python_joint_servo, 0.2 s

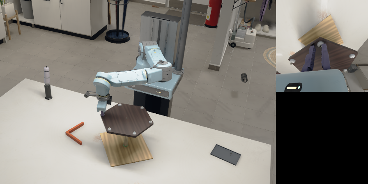R joints -35 79 -88 90 42 108 164, 620 -46 219, -4 -1 -100, -95 -30 4, 18. Torso joints 590. Base. Camera 1850 565 1266, -79 -27 -56, -36 93 6
arm.servo_j([-0.612, 1.383, -1.532, 1.569, 0.739, 1.877, 2.856])
arm.gripper.move(0.018)
torso.move(0.590)
base.move(0.000, 0.000, 0.000)

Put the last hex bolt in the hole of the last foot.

arm.servo_j([-0.614, 1.382, -1.532, 1.575, 0.738, 1.876, 2.853])
